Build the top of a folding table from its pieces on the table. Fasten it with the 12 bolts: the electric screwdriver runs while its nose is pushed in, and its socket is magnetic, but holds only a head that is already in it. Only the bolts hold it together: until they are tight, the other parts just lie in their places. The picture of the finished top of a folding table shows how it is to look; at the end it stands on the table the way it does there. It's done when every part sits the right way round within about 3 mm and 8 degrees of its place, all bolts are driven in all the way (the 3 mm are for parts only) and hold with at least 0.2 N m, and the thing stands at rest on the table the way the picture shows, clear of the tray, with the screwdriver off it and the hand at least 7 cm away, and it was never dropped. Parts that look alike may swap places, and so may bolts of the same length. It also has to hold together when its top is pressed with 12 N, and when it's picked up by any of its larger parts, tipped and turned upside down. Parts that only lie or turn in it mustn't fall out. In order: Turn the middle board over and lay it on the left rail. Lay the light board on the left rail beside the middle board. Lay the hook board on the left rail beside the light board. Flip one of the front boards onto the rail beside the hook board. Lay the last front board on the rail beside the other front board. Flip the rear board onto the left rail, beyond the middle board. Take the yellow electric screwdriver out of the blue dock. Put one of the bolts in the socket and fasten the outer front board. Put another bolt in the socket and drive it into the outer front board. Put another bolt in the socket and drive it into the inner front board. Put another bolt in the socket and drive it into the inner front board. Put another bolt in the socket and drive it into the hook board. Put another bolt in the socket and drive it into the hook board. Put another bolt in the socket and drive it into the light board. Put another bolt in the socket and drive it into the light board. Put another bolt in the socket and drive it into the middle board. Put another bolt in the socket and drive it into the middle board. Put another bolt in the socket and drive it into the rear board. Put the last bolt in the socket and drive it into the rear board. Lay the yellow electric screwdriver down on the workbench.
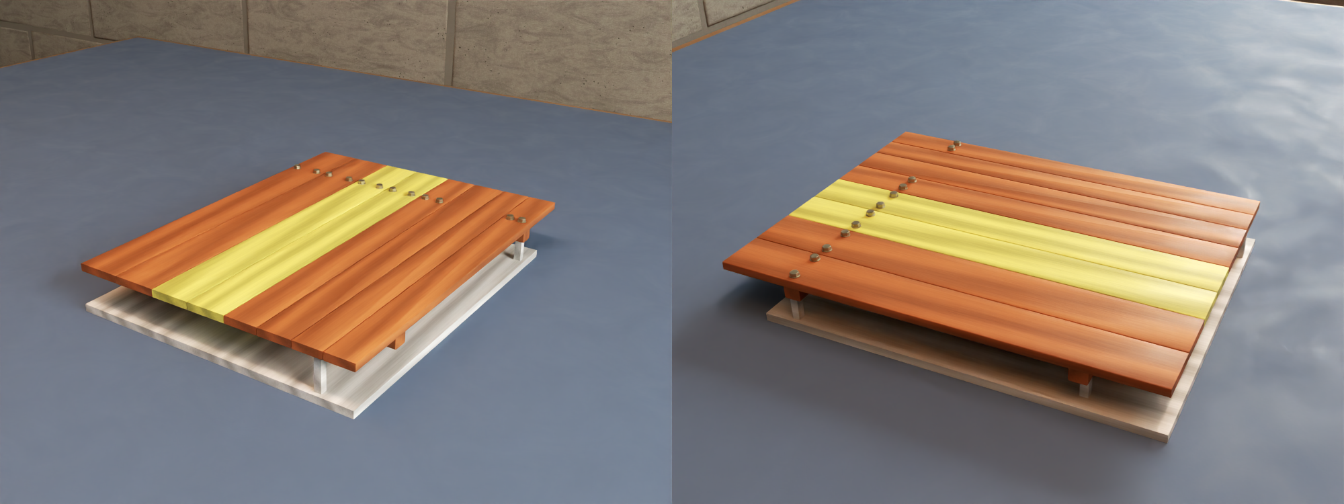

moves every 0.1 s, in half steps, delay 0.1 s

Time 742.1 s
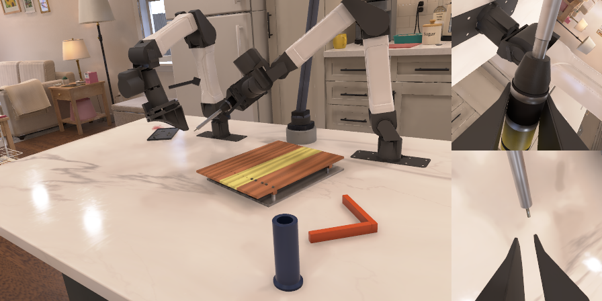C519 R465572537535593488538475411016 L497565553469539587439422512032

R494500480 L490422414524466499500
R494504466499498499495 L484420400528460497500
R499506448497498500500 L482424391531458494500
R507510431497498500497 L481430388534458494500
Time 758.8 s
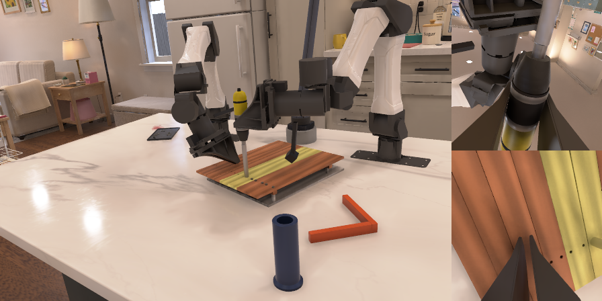C519 R500587493543589482546462420007 L498560467406507533468510406031

hold
L523590511
hold
hold
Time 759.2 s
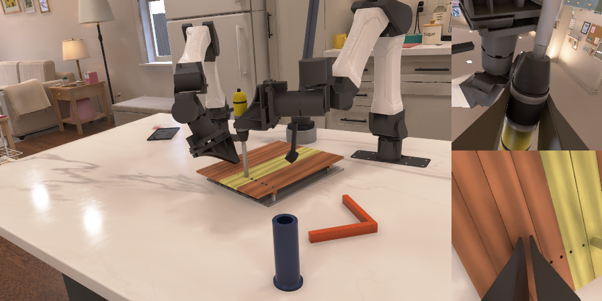C519 R500587493543589482546462420007 L498560467406507533468510406031

hold
L521592513
L523592514
hold
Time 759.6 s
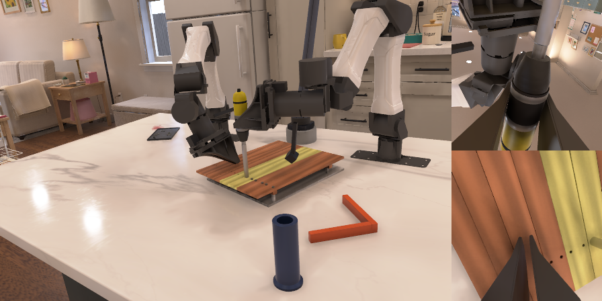C519 R500587493543589482546462420007 L498560467406507533468510406031

L521592516
hold
L523592514523498469500
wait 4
L520584514521498470500
L514558511517500477500
L508532506511500486500
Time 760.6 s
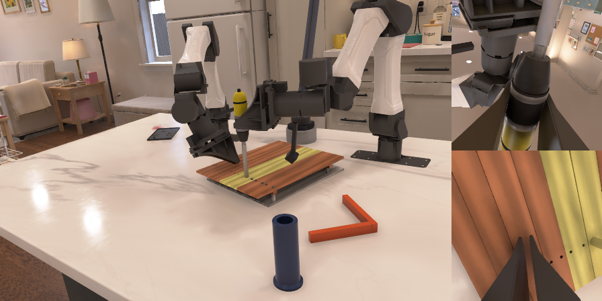C519 R500587493543589482546462420007 L498560467406507533467510406031

L501514504506500492500
L497494503500502500500
L494472497496502507500
L490454499490502513500
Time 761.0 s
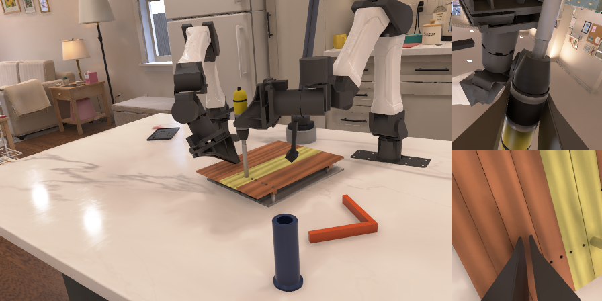C519 R500587493543589482546462420007 L498559467406506534467510406031

L489442500487502516500
L490428496486502520500
L489418497482504524500
L487406499480504528500
L487396496477502531500
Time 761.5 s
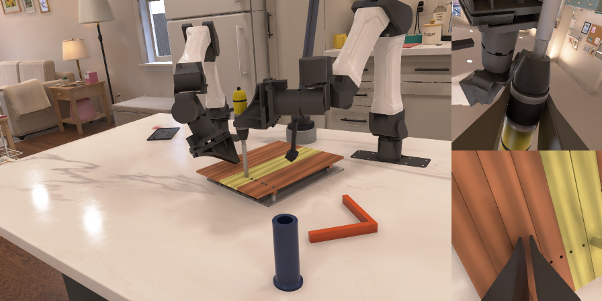C519 R500587493543589482546462420007 L498558467406506534466510406031

L487384496473504535500
L489384497472504537500
L492414503
L496452501492502511500
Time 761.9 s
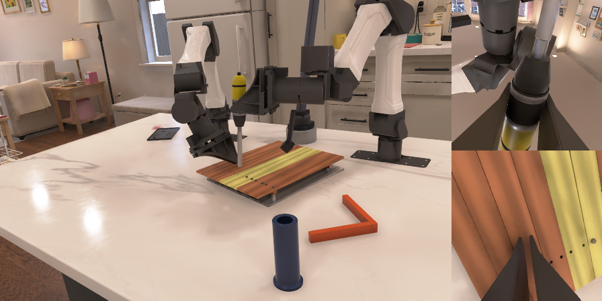C519 R500587493543589482546462420007 L497548467406499535465499406031

L499474501499500501500
L499482501503500497500
L500478497501498499500
L497468497
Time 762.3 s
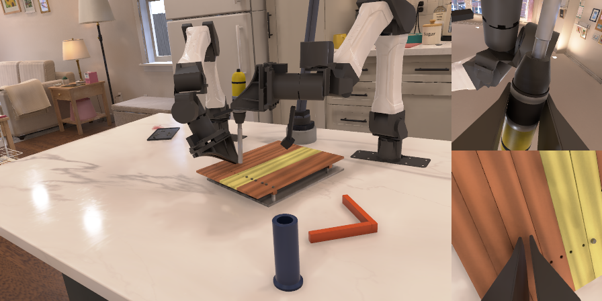C519 R500587493543589482546462420007 L497549467406502535465505406031

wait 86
R493548513
R494546511510500507500 L493456496
R494540508508500506500 L493452496
R497532506506498506500 L494452494
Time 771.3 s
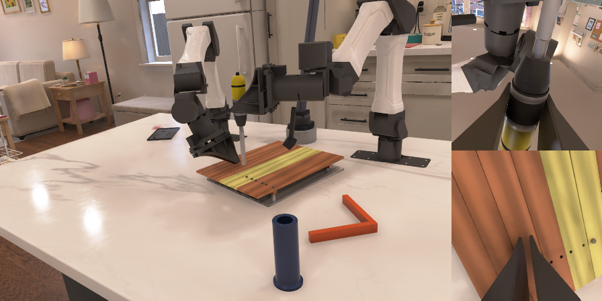C519 R500586493543588482546461420008 L498550468406504535466508406031

R499520504504500504500 L494452494
R496504501503500503500 L493452499487500513500
R492490503500500503500 L489454508484504516500
R480478509499502504500 L482458521479508518500
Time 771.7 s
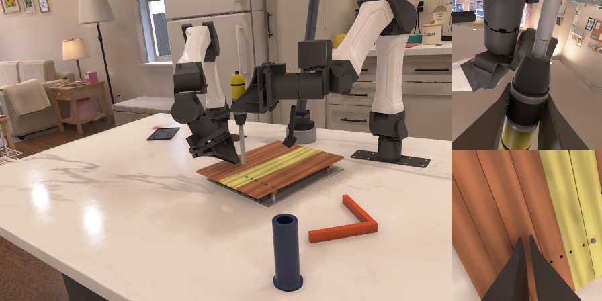C519 R500586493543588482545461420008 L497549468406505535466508406031

R459472513497504506500 L473464538472512523500
R435470523496508507500 L465468558465516527500
R418478534496510510500 L460474576459520530500
R410492545497510511500 L459480592455524531500
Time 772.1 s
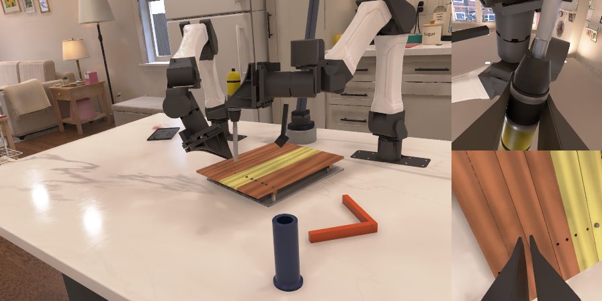C519 R493582495541589480544462419008 L494549475409504542458495409031

R405502555499510513500 L461482602455526534500
R405510561500510511500 L463482608455526537500
R407510565500512511500 L466478610456526541500
R408508567500512511500 L470472612458528542500
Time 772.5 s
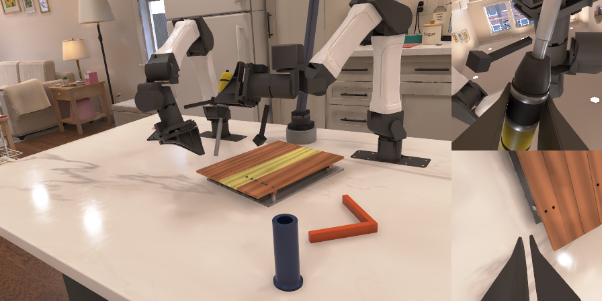C519 R474582505532592476541464416008 L488552495418505557445467423031

R411506572500512511500 L476468615460528545500
R417504578501510510500 L483470613462526547500
R422506584503510511500 L489472613465526550500
R422508589503512511500 L496478612469526551500
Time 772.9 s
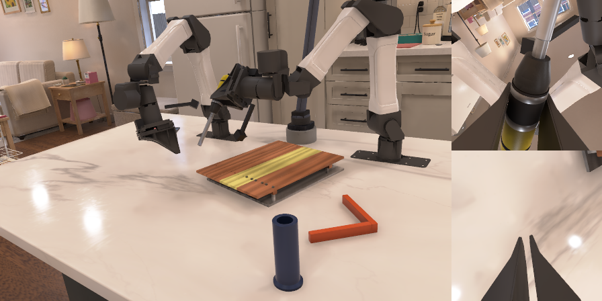C519 R456584519524594474536467413008 L485555518430506571440441446031

R425508595504512510500 L503482610472526551500
R432508596506512508500 L509488607473524550500
R441506599507512510500 L511486599477522548500
R446506605508512508500 L511484582483518545500
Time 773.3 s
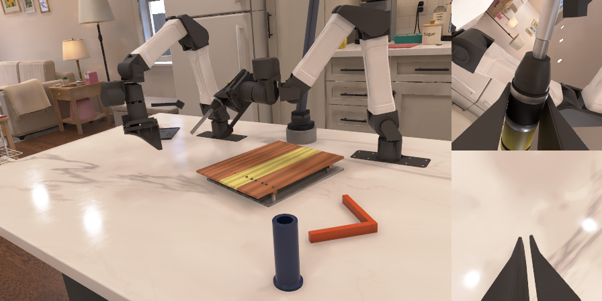C519 R441586536515596475530471409008 L487559540443507582447421470031

R453506609507512507500 L507480564487514541500
R458506610508510506500 L503474545492510534500
R465504612510510504500 L499466530496506530500
R469504608510512504500 L496458516
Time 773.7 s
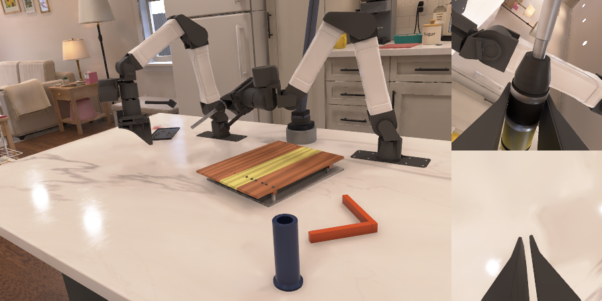C519 R431587557507597478524477406008 L490565553452509587455412484031

R475504610510512504500
R480502613510512501500
R485500615510510501500
R489498613508510500500
